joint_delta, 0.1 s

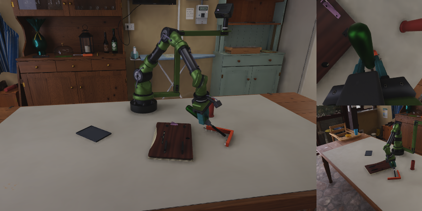R joints -40 37 -18 93 13 74 124, 359 263 70, -24 24 -94, -63 70 34, 32. Camera 1257 -93 507, -92 14 -36, 15 99 0

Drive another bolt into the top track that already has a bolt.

R494497498505501483503490
